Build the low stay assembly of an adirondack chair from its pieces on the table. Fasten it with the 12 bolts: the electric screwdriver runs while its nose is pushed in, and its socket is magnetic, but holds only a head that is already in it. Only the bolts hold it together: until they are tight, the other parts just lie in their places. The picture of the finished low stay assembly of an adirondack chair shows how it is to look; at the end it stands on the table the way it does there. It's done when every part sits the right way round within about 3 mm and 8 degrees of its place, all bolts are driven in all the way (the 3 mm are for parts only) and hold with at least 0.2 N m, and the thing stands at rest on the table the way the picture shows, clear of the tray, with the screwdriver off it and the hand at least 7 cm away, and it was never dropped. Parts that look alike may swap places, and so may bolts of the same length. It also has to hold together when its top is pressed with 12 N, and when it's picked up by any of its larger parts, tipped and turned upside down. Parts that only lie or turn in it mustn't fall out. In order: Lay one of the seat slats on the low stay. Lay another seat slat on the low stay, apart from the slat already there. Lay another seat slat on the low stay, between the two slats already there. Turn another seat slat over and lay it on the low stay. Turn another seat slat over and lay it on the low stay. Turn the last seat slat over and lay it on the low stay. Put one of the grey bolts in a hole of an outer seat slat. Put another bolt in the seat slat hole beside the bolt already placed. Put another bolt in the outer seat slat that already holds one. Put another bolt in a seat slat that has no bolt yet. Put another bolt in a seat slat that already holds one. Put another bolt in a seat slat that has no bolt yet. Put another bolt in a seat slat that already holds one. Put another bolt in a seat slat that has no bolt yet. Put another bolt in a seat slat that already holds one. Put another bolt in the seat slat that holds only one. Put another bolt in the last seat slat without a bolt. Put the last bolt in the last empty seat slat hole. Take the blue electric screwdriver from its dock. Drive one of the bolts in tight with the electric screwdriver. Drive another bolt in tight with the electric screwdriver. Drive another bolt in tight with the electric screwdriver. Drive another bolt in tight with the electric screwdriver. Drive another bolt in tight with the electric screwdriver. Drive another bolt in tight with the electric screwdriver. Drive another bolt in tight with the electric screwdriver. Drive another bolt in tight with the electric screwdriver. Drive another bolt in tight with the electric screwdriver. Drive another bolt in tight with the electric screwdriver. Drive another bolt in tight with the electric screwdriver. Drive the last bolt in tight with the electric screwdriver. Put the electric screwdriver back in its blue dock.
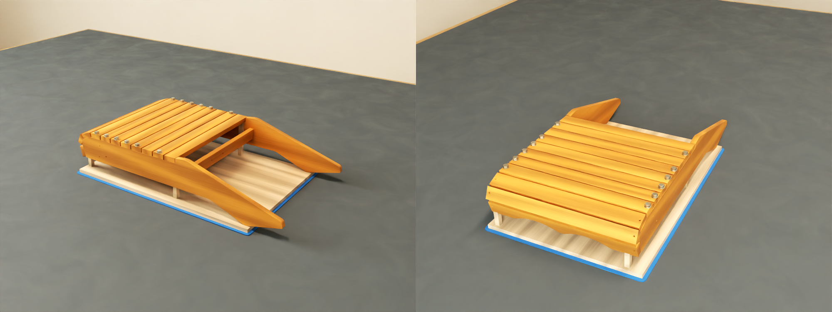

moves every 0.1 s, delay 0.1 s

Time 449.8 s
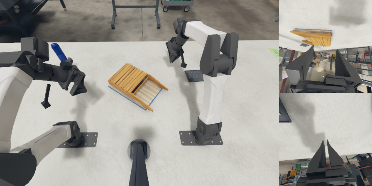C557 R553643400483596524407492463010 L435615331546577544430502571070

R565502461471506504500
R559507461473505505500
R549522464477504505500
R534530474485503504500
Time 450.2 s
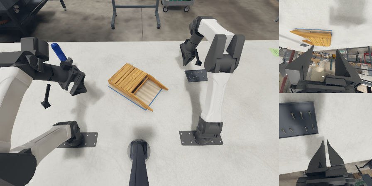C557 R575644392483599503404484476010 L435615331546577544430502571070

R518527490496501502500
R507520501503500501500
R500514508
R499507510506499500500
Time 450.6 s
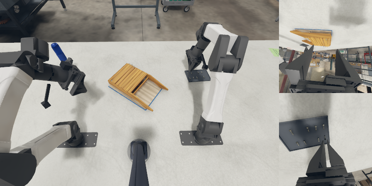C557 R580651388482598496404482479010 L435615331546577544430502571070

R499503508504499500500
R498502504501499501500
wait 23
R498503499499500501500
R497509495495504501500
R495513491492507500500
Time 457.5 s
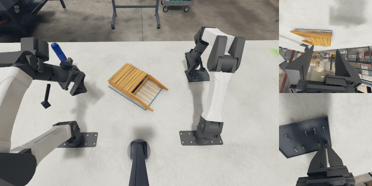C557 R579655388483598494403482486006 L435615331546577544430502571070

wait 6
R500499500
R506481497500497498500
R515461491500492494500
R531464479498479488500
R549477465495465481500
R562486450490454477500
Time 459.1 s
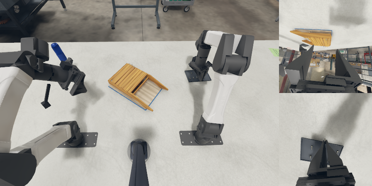C557 R596651367510596474417494445006 L435615331546577544430502571070

R547493471490465486500
R531505485496478490500
R517518496500489494500
R509521502503497497500
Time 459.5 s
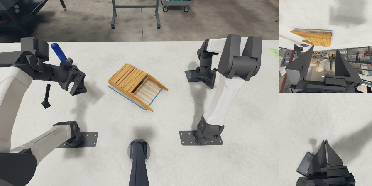C557 R607651355529590468436493423006 L435615331546577544430502571070

R504517505505501499500
R503508506
R503501504503501500500
R503498501502501500500
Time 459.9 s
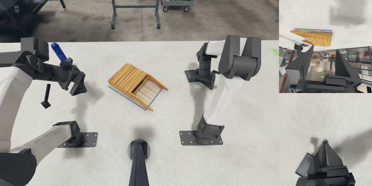C557 R608654356530591472437497422006 L435615331546577544430502571070

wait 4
R502499500501501500500
R501504499499501500500
R501510498497500501500
R500511497496500501500
hold
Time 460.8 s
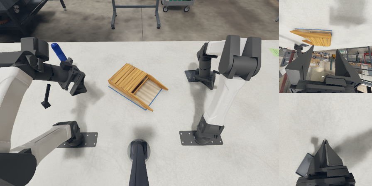C557 R608654356530591471437497423006 L435615331546577544430502571070

R500507499497500500500
R500503500499500500500
R500502500
hold
hold
hold
hold
hold
R500505499498500500500
R500508499497500500500
hold
R500507499
R500504500498500500500
R500501501499500500500
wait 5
R500501501500500500515
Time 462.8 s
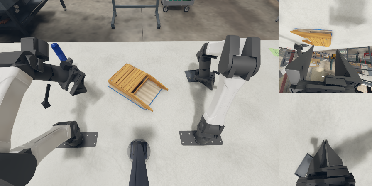C557 R608655356530591470437496422006 L435615331546577544430502571070

R500501501500500500506
hold
hold
hold
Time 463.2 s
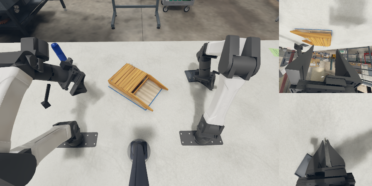C557 R608655356530591471437496422012 L435615331546577544430502571070

hold
hold
hold
hold
hold
hold
hold
hold
hold
hold
hold
hold
hold
hold
hold
hold
R500501501500500500488
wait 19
R500499501
R495483502501500501500
R487465505503501503500
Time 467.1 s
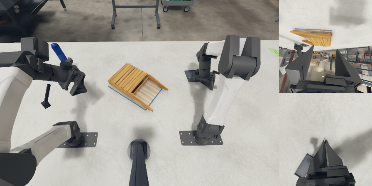C557 R608655356530591470437496422006 L435615331546577544430502571070

R469460513508502506500
R448462525515503510500
R428473535522503514500
R415487539525503517500
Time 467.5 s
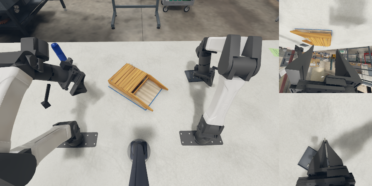C557 R600647361526594478438499422006 L435615331546577544430502571070

R411494536524504519500
R411493535524504520500
R412488536525504520500
R413483536526503520500
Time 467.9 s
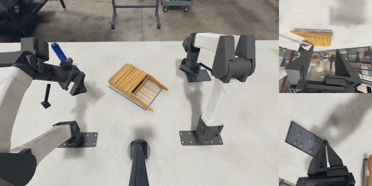C557 R579648368514599492439502421006 L435615331546577544430502571070

R412479536526502520500
R413477535526501521500
R412476534525501521500
R411473533525500522500
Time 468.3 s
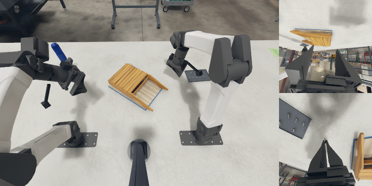C557 R557645374499600510439507421006 L435615331546577544430502571070

R410470530524500523500
R410466528524500523500
R409461522523499524500
R409456517522499525500
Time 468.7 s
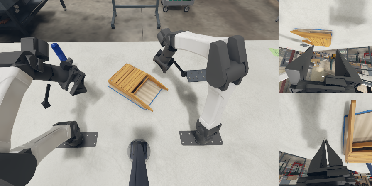C557 R535642379483595525440510421006 L435615331546577544430502571070

R409454511520499525500
R409453506518498525500
R412455500516499524500
R415459494514499523500
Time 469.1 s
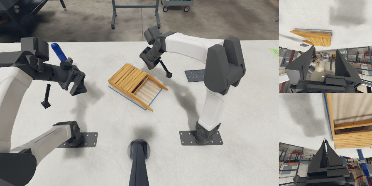C557 R509635380464585538442511420006 L435615331546577544430502571070

R417466487512500522500
R418472483510500521500
R421481477507500519500
R426491471504500517500
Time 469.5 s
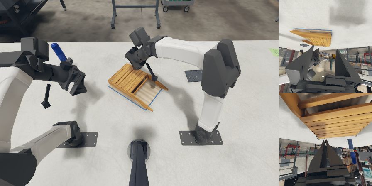C557 R487630373450576542444508418006 L435615331546577544430502571070

R430496467501501515500
R435501465500501514500
R444514469499501513500
R455527476500501511500
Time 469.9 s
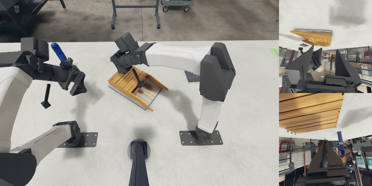C557 R471627364440568541446503416006 L435615331546577544430502571070

R472535485500501508500
R487540493500501503500
R496535499500501500500
R500524503
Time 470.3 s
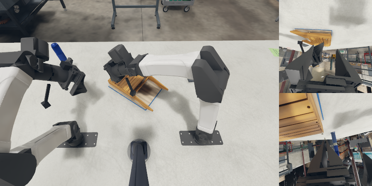C557 R463635358435565540447499415006 L435615331546577544430502571070

R500509505
R500498505501501501500
R500496504501500501500
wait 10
R501500502501500499500
R504509503501500495500
R508517504502499492500
R508518505503499491500
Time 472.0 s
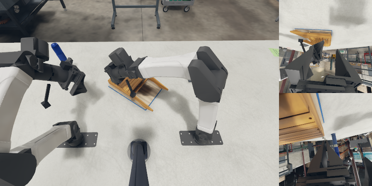C557 R463636358435564540447499415006 L435615331546577544430502571070

R508515506
R504507505502500496500
R500498504501500499500
R498494503501500501500
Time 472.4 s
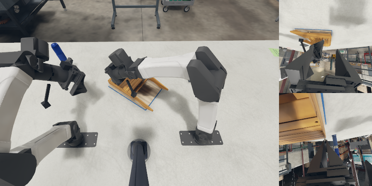C557 R464638359437566541448503415006 L435615331546577544430502571070

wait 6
R497494504502499502500
R495492505504498502500
R495493505
R497495503502499501500
R498497502501500501500
hold
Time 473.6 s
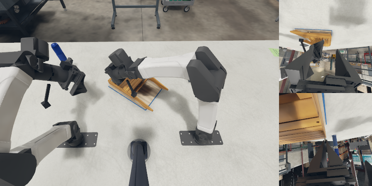C557 R464638359436565541448503415006 L435615331546577544430502571070

hold
R499497502
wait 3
R499500501500500500500
R500509501499500498500
R500514500498500497500
R500516501
R500514501
R499507501499500499500
R499500501500500500500
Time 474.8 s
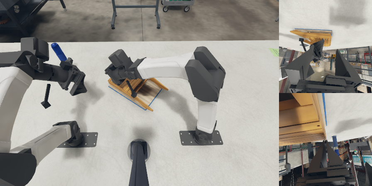C557 R464639359437566540448503415006 L435615331546577544430502571070

R499497501
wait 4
R499498501500500501500
R499498501499501502500
R498498500498502502500
hold
R499498500500501501500
R499498501
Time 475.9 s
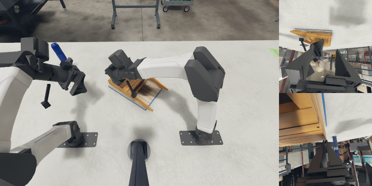C557 R464639359437566540448502415006 L435615331546577544430502571070

hold
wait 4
R499498501500500501514
R499498501500500501504
hold
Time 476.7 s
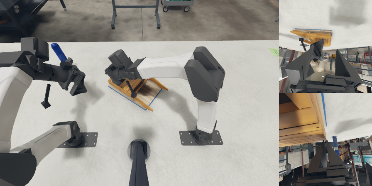C557 R464639359437566540448502415020 L435615331546577544430502571070

hold
hold
hold
hold
